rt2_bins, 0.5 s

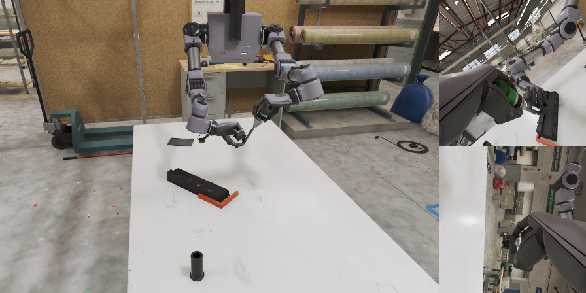R 645 -7 252, 55 66 -51, -66 72 23, 0, tips 15 40 108, 21 51 110, 5 44 66, -12 41 59, -27 39 54. L 651 54 384, -7 -47 -88, 7 88 -48, 29, tips 15 -24 124, 22 -68 125, 5 -67 125, -12 -43 56, -28 -40 51. Base. Camera 1800 -199 831, -89 7 -45, 7 100 2

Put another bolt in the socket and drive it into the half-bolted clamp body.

0 130 128 131 128 128 128 253 129 127 128 128 128 128 128 128 128 128 128 128 128 128 128 128 128 128 128 128 128 217 128 128 128 128 128 128 128 128 129 128 128 128 128 128 128 128 128 128
